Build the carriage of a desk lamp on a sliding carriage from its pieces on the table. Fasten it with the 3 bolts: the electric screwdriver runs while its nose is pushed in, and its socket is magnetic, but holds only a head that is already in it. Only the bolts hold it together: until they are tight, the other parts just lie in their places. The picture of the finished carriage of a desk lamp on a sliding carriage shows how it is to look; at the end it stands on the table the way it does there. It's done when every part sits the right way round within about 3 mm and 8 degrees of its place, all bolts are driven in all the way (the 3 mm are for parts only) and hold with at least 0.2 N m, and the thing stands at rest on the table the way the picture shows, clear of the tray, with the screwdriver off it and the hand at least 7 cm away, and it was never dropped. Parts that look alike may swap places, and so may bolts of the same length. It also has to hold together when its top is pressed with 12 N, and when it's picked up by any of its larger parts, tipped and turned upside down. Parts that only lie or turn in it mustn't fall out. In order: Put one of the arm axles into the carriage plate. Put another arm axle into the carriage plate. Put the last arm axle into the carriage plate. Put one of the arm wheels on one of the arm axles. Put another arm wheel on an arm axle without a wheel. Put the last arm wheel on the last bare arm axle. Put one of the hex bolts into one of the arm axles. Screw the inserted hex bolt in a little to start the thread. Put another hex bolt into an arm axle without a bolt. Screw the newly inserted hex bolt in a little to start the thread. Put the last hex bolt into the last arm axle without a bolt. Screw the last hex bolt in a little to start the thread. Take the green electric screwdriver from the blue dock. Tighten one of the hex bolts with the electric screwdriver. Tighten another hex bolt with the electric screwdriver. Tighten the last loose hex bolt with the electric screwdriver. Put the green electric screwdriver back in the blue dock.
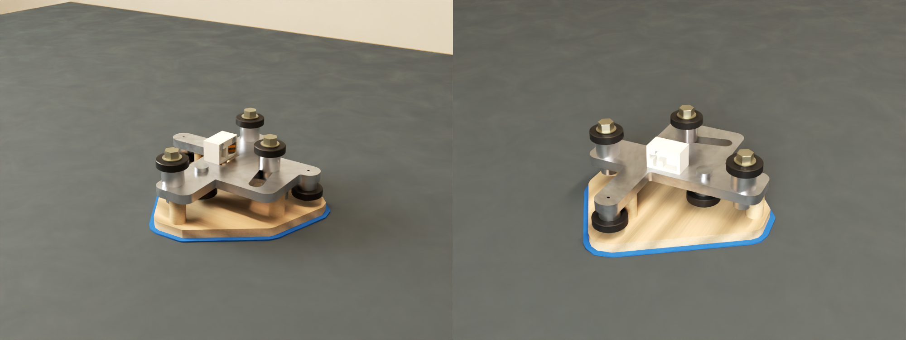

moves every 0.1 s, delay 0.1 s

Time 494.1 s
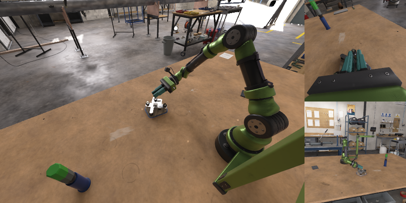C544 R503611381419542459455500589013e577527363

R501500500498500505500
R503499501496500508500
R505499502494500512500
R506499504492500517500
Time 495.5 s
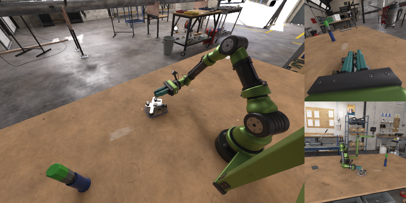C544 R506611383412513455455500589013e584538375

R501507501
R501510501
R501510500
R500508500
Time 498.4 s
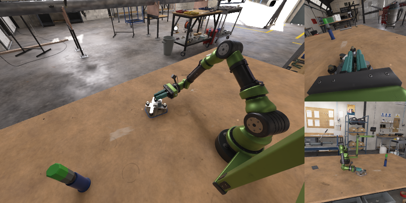C544 R506617383412512455454500589013e583543378

hold
hold
hold
hold
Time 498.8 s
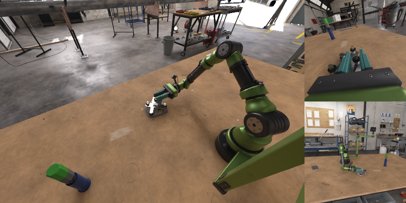C544 R507617383412512455454500589027e583544378

R500500500501500499500
R500500500503500494500
R500499499506500488500
R500498499509500481500
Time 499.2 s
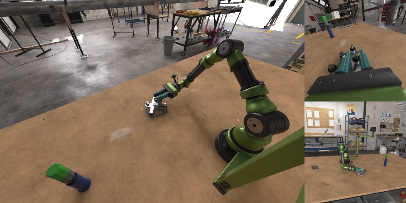C544 R507617383413519455454500589027e583542377

R500499500512500475500
R500500500514500472500
R501500500515500471500
R501501500515500470500
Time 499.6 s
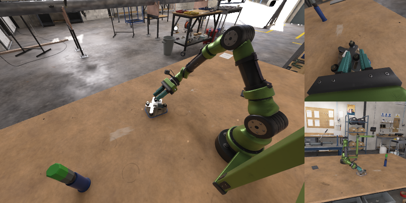C544 R507617383427557462454500589027e576527363

R500502501514500470500
R500503501514500471500
R501504501515500471500
R501504500515500471500
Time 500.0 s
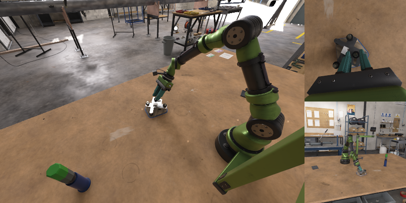C544 R507618383459589478454500589027e566519347

R500504500514501472500
R500503500511501477500
R500502501509500483500
R501502501505500491500
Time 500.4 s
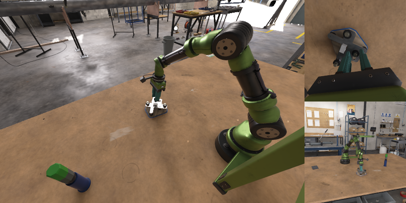C544 R507619384494600497454500589027e555522335

hold
R500500499500500499500
hold
hold
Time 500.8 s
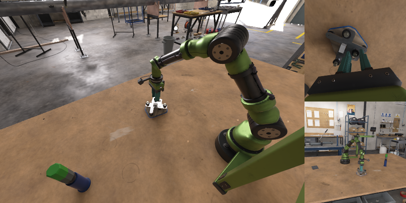C544 R507619383500600500454500589027e552523332

hold
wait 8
R500501500500496500493
R500501501500485500500
R500501501500471500500
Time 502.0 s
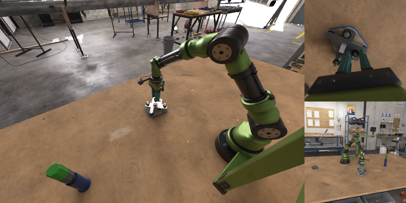C544 R507620383500600500452500588027e552523333

R500500501500458500494
R500499500500450500500
R500499500500446500500
R500500500500445500500
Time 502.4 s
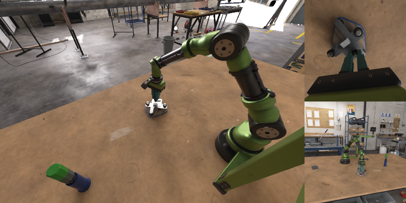C544 R507620384500600500412500548016e554522336

R500500500500445500500
R500500500500446500500
R500500500500446500500
R500500500500445500500
